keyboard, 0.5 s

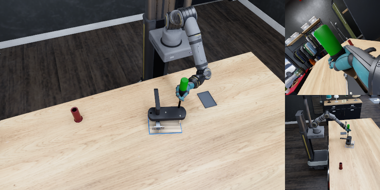R 193 813 618, -17 8 -98, -98 -5 17, 0, tips 13 42 100, 19 48 102, 4 33 100. Base. Camera 1789, 0 79 62, 100 0 0

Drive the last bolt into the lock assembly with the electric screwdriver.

> f4 thumb 0 3 -2 index 0 -2 -1
